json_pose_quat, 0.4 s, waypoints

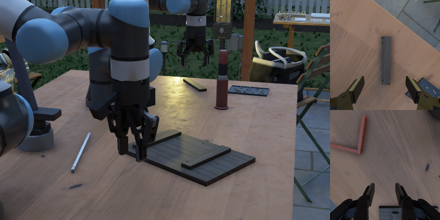R 379 -299 912, 0 0 -100, -87 50 0, 46. L 315 724 853, 0 -1 -100, 83 56 -1, 85. Camera 687 -1263 1324, -23 92 -31, 97 24 0
{"right": {"position": [0.379, -0.299, 0.912], "rotation": [0.002, -0.502, 0.865, 0.001], "gripper": 0.046}, "left": {"position": [0.315, 0.724, 0.853], "rotation": [0.001, 0.469, 0.883, -0.005], "gripper": 0.085}}

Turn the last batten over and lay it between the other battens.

{"right": {"rotation": [0.001, -0.502, 0.865, 0.000]}, "left": {"position": [0.313, 0.728, 0.850], "rotation": [-0.002, 0.469, 0.883, 0.001]}}
